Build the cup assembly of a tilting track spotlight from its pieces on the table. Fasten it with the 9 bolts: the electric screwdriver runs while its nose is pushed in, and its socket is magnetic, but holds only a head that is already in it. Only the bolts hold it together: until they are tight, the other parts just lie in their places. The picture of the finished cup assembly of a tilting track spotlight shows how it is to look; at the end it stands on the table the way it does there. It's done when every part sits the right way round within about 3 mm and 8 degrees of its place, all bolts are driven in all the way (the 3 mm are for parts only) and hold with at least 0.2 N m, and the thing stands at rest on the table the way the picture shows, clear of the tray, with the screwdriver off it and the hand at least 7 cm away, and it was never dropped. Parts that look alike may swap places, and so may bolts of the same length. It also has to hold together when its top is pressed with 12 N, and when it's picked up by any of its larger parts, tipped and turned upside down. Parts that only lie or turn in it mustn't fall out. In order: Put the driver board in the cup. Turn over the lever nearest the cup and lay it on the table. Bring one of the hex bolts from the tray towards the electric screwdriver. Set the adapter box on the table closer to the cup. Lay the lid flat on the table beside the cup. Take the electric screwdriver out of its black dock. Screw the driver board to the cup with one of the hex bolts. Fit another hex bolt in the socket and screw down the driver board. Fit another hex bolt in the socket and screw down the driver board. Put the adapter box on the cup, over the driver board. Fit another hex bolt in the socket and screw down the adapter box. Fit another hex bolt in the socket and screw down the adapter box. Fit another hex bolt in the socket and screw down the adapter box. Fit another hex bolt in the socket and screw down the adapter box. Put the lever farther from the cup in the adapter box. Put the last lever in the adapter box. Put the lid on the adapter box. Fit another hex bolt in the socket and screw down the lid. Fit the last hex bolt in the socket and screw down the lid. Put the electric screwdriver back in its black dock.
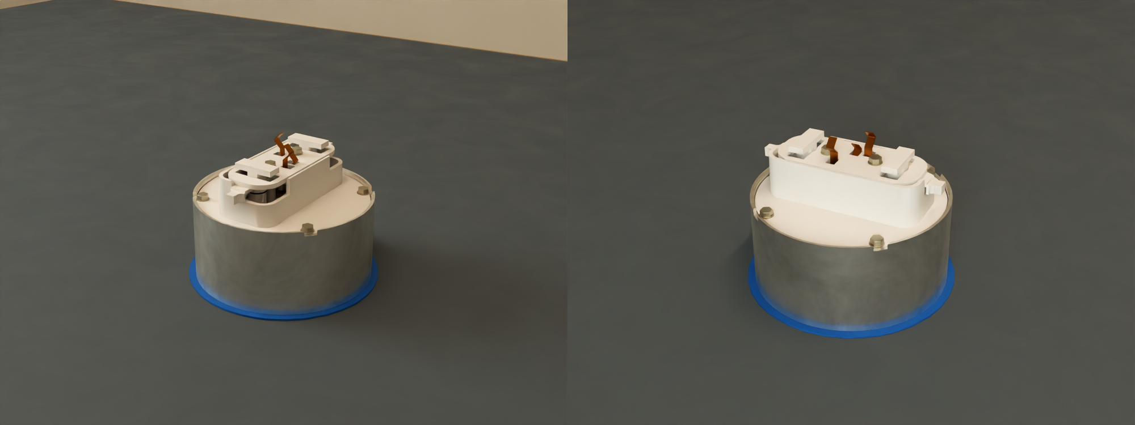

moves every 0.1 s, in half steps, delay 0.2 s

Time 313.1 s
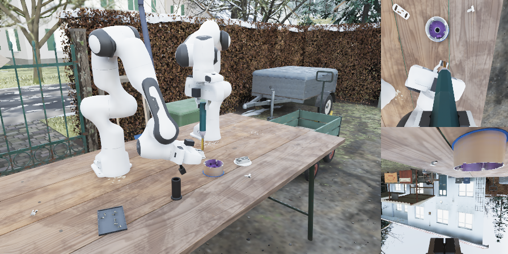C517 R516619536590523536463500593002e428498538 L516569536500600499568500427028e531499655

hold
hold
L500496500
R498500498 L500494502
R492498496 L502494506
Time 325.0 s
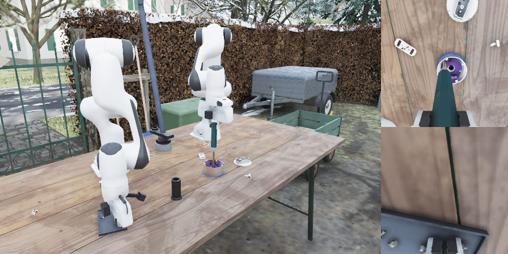C517 R438655458500600500557499418004e423510515 L532601570500600500568500427028e535493674

hold
R500498500
R500496500500500500508
R500494500
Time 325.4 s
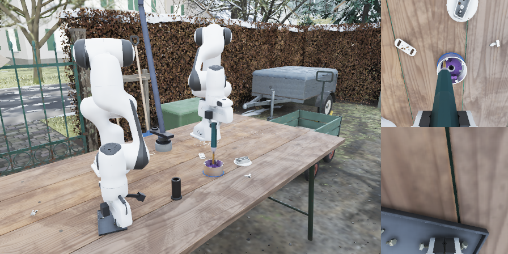C517 R438655458500600500557499418002e423510515 L532601569500600500568500427028e535493674

hold
R500500500
hold
hold
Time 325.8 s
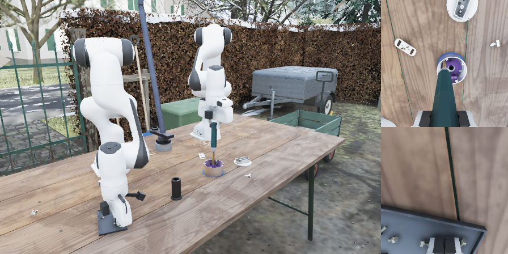C517 R438655458500600500557499418002e423509515 L532601569500600500568500427028e535493674

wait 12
R500500500500500500490
R500494500
R500486500 L502500500
R506470502502494498500
